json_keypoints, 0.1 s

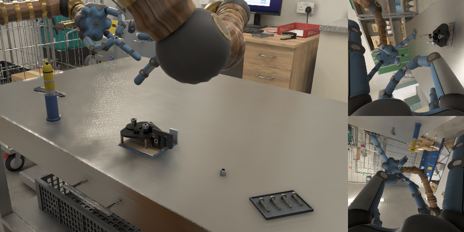R 599 -12 313, -22 95 -24, -85 -7 52, 25, tips 0 -22 179, 144 0 159, 0 22 179, -146 0 157. L 607 89 284, -10 -96 -27, -61 27 -74, 14, tips 0 17 162, 140 0 163, 0 -17 163, -134 0 167. Base. Camera -150 -767 488, 71 59 -37, 64 -77 1
{"right": {"points": [626.0, -126.0, 341.5, 618.5, -10.9, 301.6, 580.3, -14.0, 325.0], "thumb": [0.0, -22.0, 179.3], "index": [144.2, -0.1, 159.3], "middle": [0.0, 22.4, 179.3], "ring": [-146.1, -0.1, 157.4]}, "left": {"points": [618.7, 204.4, 316.1, 596.9, 93.9, 271.4, 617.6, 84.8, 296.4], "thumb": [0.0, 16.6, 161.8], "index": [139.6, 0.2, 163.2], "middle": [0.3, -16.7, 162.6], "ring": [-134.4, -0.1, 166.7]}, "base": [0.0, 0.0, 0.000]}

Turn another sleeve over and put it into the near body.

{"right": {"points": [620.7, -118.2, 324.8, 622.3, 0.1, 294.7, 586.1, -1.2, 321.5], "thumb": [0.0, -21.2, 179.3], "index": [146.2, -0.1, 157.3], "middle": [0.0, 22.6, 179.3]}, "left": {"points": [616.6, 201.0, 310.0, 598.6, 85.3, 279.2, 619.3, 80.2, 302.4], "thumb": [0.0, 16.1, 161.9], "index": [140.0, 0.3, 163.0], "middle": [0.2, -14.7, 161.5], "ring": [-134.4, -0.1, 166.6]}, "base": [0.1, 0.1, 0.000]}
